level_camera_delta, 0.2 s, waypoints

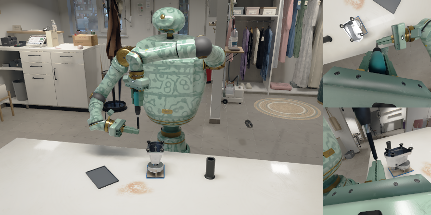R -125 586 1240, 97 13 -19, -19 0 -98, 2. L -115 435 1237, -1 100 0, -76 0 65, 34. Base. Camera 735, 0 35 94, 100 0 0

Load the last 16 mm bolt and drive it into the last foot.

R500499500500500500498 L500502501500500500490 B500500500
